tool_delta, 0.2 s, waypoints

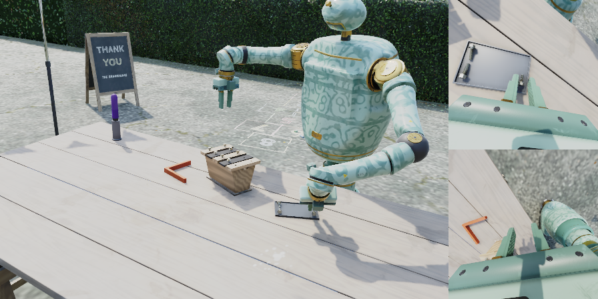R 23 456 1648, 0 100 0, 78 0 63, 34. L 333 654 1132, 14 79 60, 99 -8 -13, 21. Base. Camera 692, 2 38 93, 100 -4 0

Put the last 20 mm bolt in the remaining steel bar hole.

R500500500 L497498504499500501500 B500500500
